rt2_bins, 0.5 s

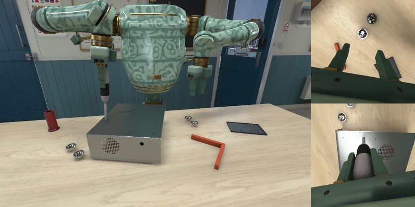R 457 -232 255, -4 -12 -99, -100 -1 4, 31. L 368 158 176, -4 -2 -100, -47 88 0, 54. Base. Camera 981 -118 364, -93 12 -35, 14 99 -1

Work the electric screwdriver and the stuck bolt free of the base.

0 132 128 128 128 128 129 255 128 128 128 128 128 128 130 128 128 128
